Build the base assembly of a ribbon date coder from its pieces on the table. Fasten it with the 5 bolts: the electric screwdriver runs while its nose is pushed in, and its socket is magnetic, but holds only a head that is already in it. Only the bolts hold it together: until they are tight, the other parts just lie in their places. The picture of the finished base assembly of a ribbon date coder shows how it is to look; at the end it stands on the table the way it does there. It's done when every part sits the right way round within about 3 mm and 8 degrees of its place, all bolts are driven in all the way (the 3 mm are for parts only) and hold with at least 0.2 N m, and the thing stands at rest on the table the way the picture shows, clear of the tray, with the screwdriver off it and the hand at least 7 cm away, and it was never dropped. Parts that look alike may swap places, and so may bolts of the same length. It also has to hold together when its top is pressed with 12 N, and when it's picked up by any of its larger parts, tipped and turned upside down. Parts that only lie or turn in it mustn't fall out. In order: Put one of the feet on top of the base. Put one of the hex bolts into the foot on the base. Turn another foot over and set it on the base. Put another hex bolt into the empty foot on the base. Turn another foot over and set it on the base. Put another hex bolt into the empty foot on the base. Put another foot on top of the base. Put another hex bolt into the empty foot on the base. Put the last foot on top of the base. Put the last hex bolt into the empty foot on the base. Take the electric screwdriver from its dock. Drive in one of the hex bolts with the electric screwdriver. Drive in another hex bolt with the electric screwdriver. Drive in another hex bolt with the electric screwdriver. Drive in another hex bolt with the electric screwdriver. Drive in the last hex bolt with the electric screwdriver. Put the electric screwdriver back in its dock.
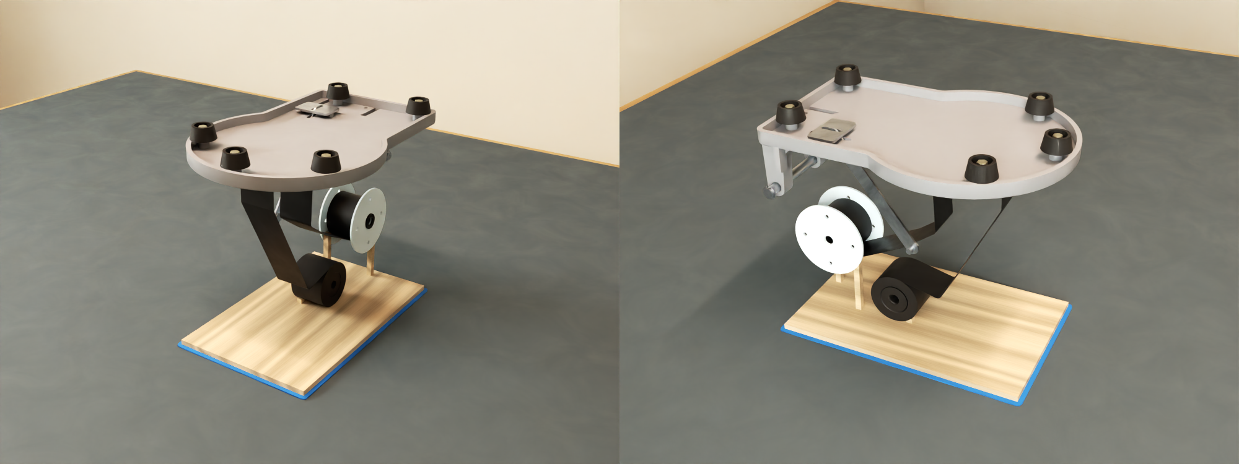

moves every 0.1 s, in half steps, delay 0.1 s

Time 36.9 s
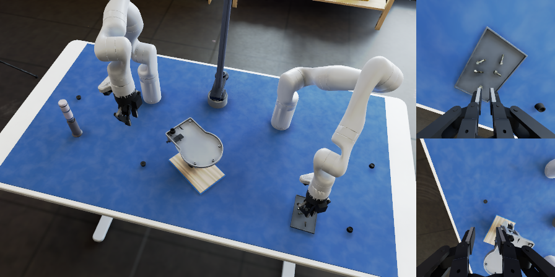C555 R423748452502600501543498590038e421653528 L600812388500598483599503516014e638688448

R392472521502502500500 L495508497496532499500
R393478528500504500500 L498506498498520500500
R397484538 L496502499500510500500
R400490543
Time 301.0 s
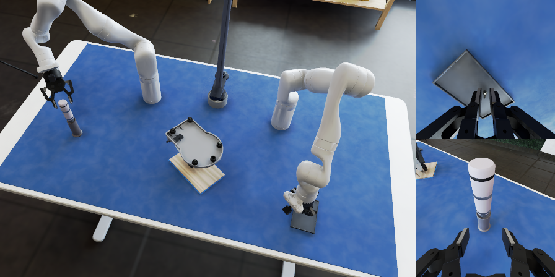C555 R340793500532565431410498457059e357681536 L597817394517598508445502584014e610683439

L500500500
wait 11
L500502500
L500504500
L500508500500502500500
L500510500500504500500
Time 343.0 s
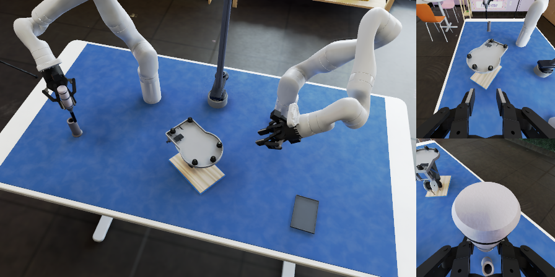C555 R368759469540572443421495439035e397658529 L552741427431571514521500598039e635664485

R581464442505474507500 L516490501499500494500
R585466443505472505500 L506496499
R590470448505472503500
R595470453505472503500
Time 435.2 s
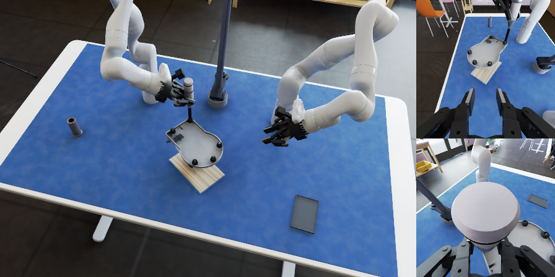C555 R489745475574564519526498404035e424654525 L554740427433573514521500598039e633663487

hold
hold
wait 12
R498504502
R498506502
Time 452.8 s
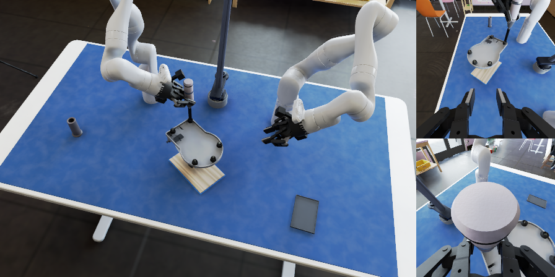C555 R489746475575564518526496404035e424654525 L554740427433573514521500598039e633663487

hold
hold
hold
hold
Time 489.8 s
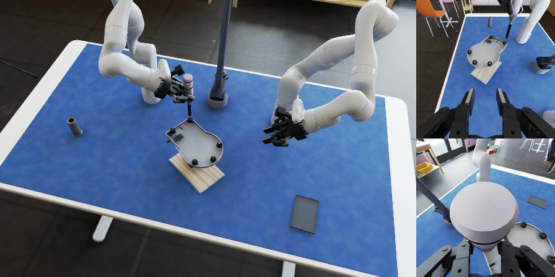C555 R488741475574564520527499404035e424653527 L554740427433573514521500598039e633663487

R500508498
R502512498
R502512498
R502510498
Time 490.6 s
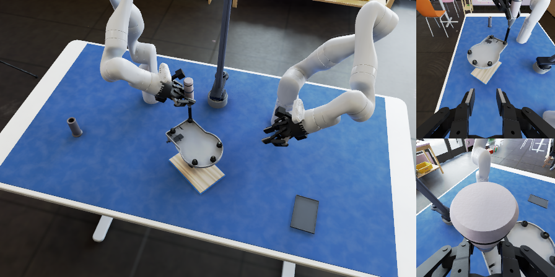C555 R489744474574564520527499404035e424654524 L554740427433573514521500598039e633663487

R500502500
R500504500
R500502502
hold
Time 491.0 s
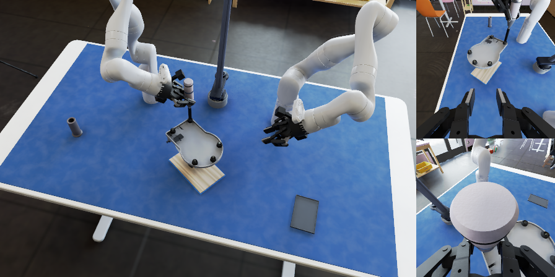C555 R489745474574564520527499404035e424654524 L554740427433573514521500598039e633663487

R498500502
R498500502
R499500504
hold
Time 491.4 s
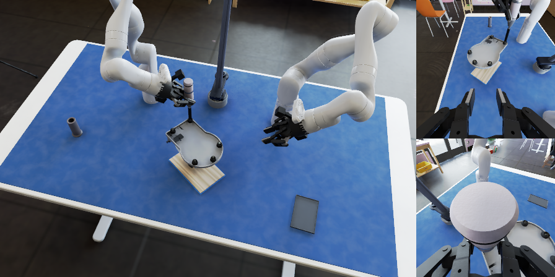C555 R489745475575564519526498404035e424654524 L554740427433573514521500598039e633663487

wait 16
R500502500
R500504500
R500506500
R500506502
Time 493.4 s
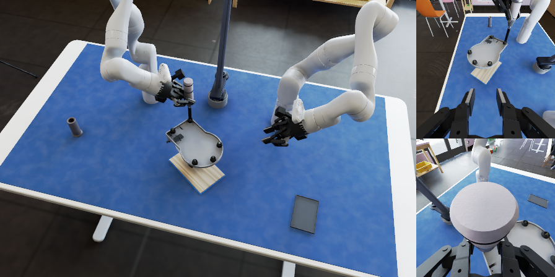C555 R488745475575564519527498404035e424654525 L554740427433573514521500598039e633663487

R500506502
R500506502
R500506500
R500508500
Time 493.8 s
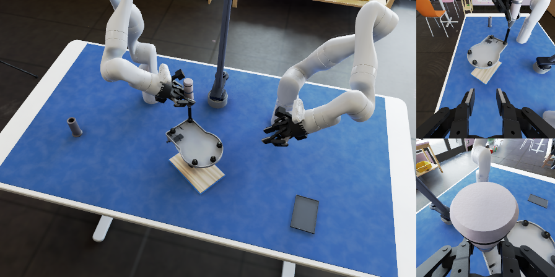C555 R488746475575564519526498404035e424654525 L554740427433573514521500598039e633663487

hold
hold
hold
R500508502
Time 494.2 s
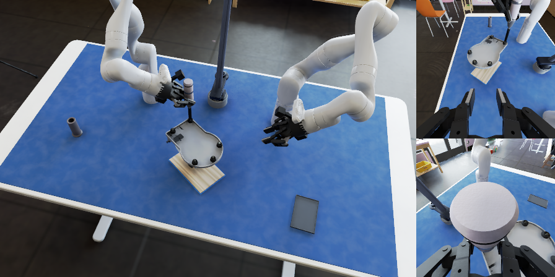C555 R489746475575564519527498404035e424654524 L554740427433573514521500598039e633663487

hold
hold
hold
hold
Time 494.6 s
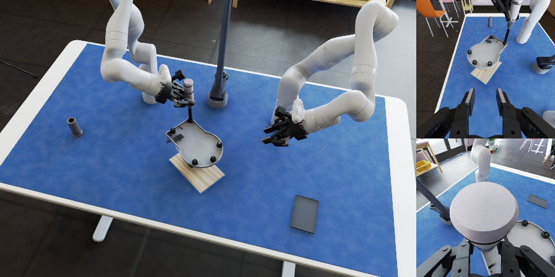C555 R489746475575564519527497404035e424654524 L554740427433573514521500598039e633663487

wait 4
R498504502
R498502502
R498496502
R498490502
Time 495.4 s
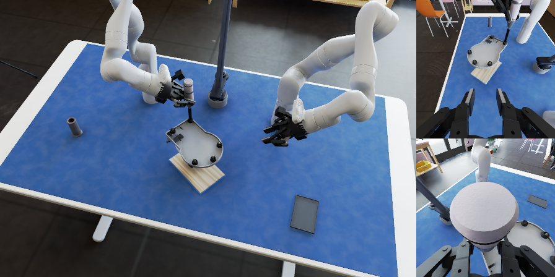C555 R489746475575564519526497404035e424654524 L554740427433573514521500598039e633663487

R498488502
R500490500
R500492498
hold
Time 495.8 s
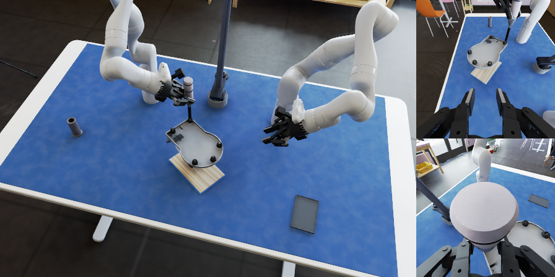C555 R488744475574564520527499404035e424654525 L554740427433573514521500598039e633663487

hold
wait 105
R500496500
R500492500
R500488502
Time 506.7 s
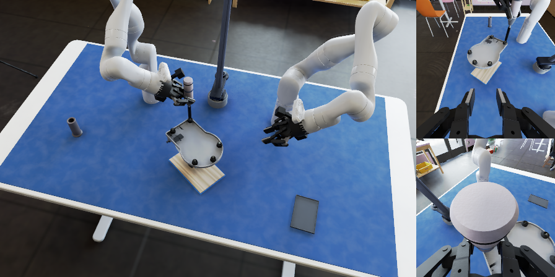C555 R488744475574564520527499404035e424654525 L554740427433573514521500598039e633663487

R500488502
R500488500
R500488500
R498490500
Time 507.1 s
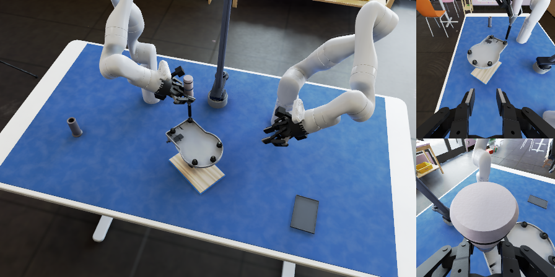C555 R488742475574564520526499404035e424653527 L554740427433573514521500598039e633663487

hold
hold
hold
hold
hold
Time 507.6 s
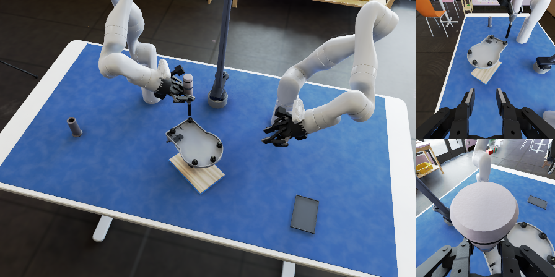C555 R488741475574564520527499404035e424653527 L554740427433573514521500598039e633663487

R500498500
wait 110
R501500496
R502504491
R504510487
R505512485
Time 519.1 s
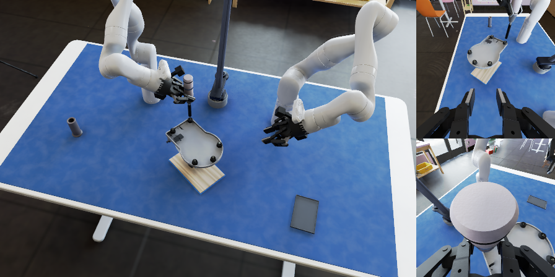C555 R489741474574564520526499404035e424653526 L554740427433573514521500598039e633663487

R505512485
R502512489
R499512494
R500510498
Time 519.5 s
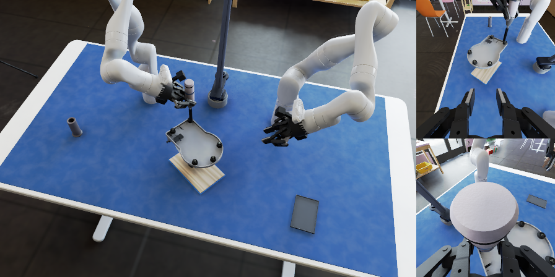C555 R489745471574564520527499404035e424655521 L554740427433573514521500598039e633663487

R498504500
R498500502
R499498504
R499498504
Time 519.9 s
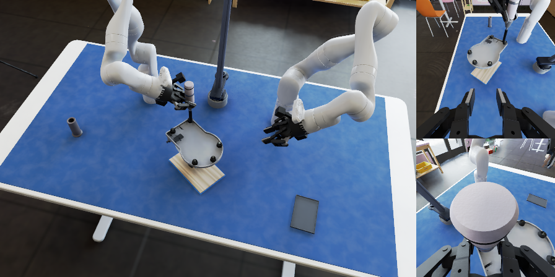C555 R489746471574564520526499404035e424655521 L554740427433573514521500598039e633663487

R499498504
R499498504
hold
hold
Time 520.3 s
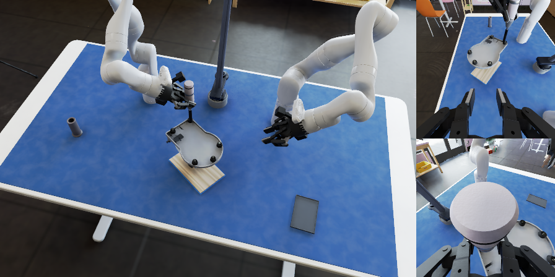C555 R489746472574564519527498404035e424654522 L554740427433573514521500598039e633663487

hold
hold
hold
hold
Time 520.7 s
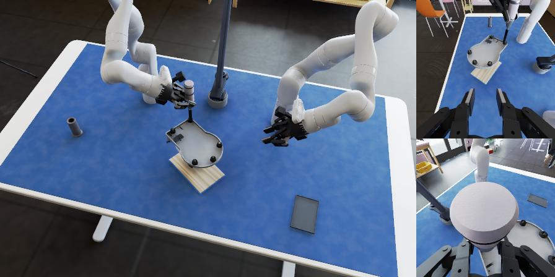C555 R489746472574564520527499404035e424654522 L554740427433573514521500598039e633663487

R500494498
R500488498
R498484500
R499484504
R498486509
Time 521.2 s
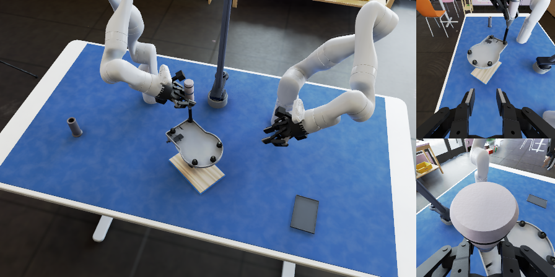C555 R489744472574564520527499404035e424654523 L554740427433573514521500598039e633663487

R496486511
R496488511
R497490507
R499496504
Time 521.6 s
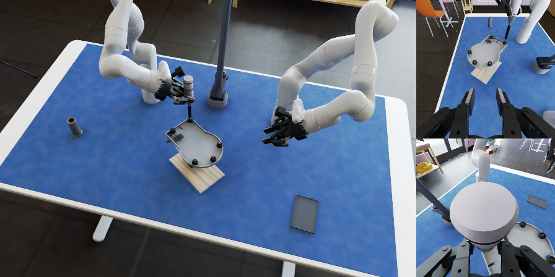C555 R489741474574564519526499404035e424653526 L554740427433573514521500598039e633663487

hold
hold
hold
hold
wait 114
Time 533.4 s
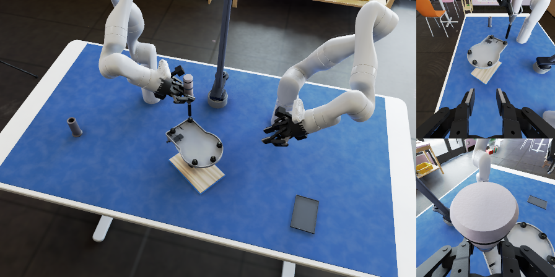C555 R488741475574564520527499404035e424653527 L554740427433573514521500598039e633663487

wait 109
R500500500
R500506500
R502510500
R502512500
R502510502
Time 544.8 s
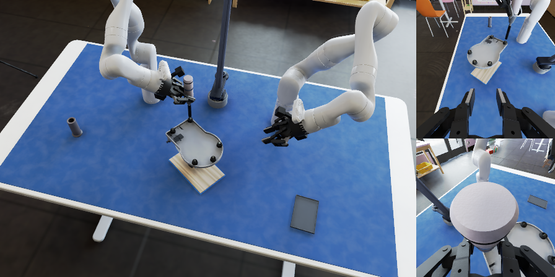C555 R489742475574564520526499404035e424653526 L554740427433573514521500598039e633663487

R500508500
R500504500
R498502500
R498502500
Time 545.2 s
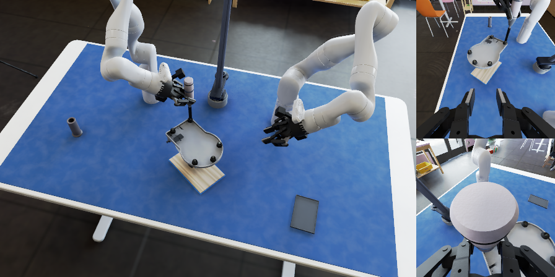C555 R489744475574564520527499404035e424654525 L554740427433573514521500598039e633663487

R500502498
R500502498
R500502500
R498500500
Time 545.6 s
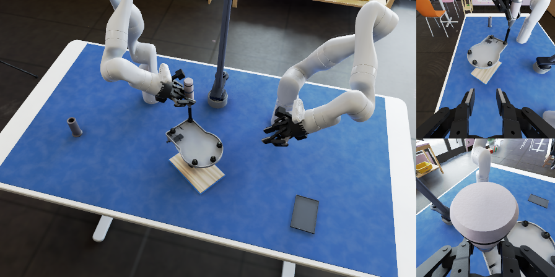C555 R489745475574564520527499404035e424654524 L554740427433573514521500598039e633663487

R498500500
hold
R498500500
hold
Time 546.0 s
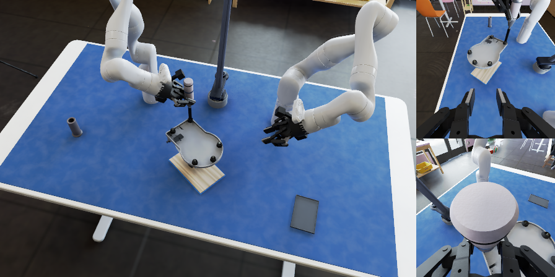C555 R489745475575564520527499404035e424654524 L554740427433573514521500598039e633663487

hold
hold
hold
hold
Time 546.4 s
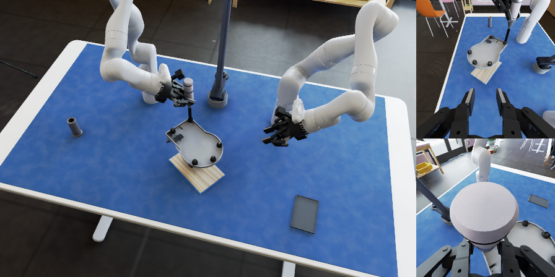C555 R488745475575563520526499404035e424654524 L554740427433573514521500598039e633663487

hold
hold
hold
hold
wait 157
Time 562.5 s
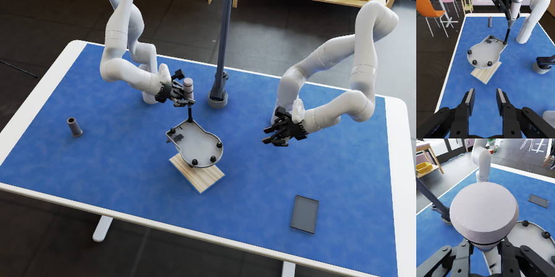C555 R488745475575564520527499404035e424654524 L554740427433573514521500598039e633663487

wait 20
R500496500
R500494500
hold
R502496502
R502498502
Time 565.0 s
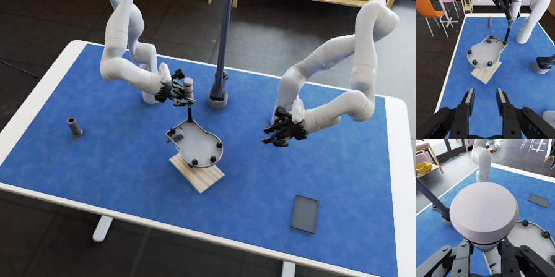C555 R488745475574564520526499404035e424654525 L554740427433573514521500598039e633663487

R502500502
R500502500
hold
hold
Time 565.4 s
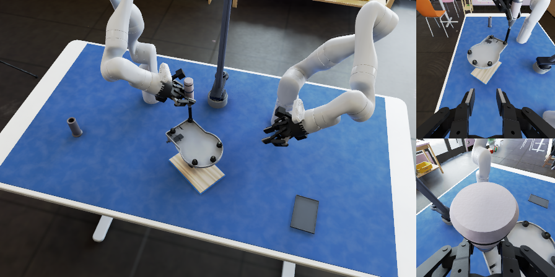C555 R489745475574564520527499404035e424654525 L554740427433573514521500598039e633663487

hold
R500500500
hold
hold
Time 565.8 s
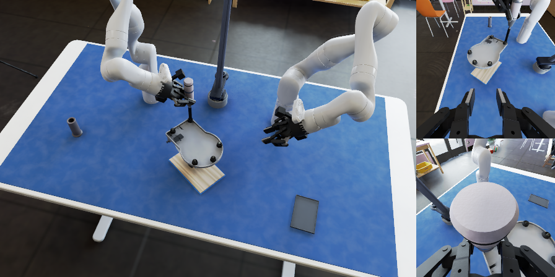C555 R489745475574564520526499404035e424654525 L554740427433573514521500598039e633663487

hold
hold
hold
hold
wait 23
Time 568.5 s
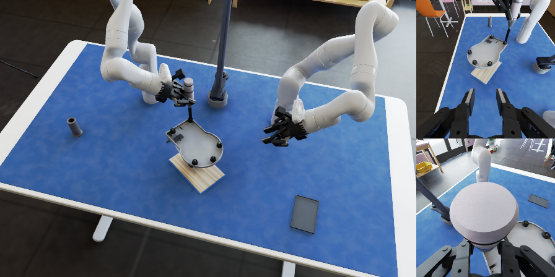C555 R489745475574564520527499404035e424654525 L554740427433573514521500598039e633663487

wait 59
R498498500
R498494500
R500494500
hold
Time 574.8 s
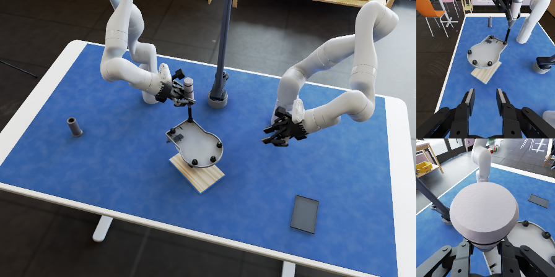C555 R489745475574564520526499404035e424654525 L554740427433573514521500598039e633663487

R502498500
R502500500
R500502500
R500504500
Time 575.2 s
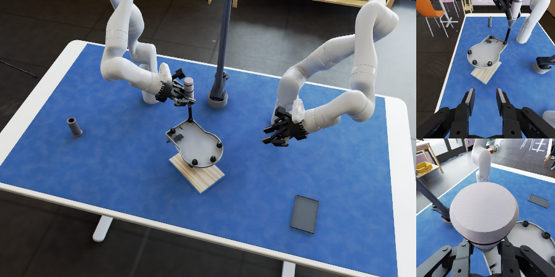C555 R489745475574564520527499404035e424654525 L554740427433573514521500598039e633663487

hold
R500500500
hold
hold
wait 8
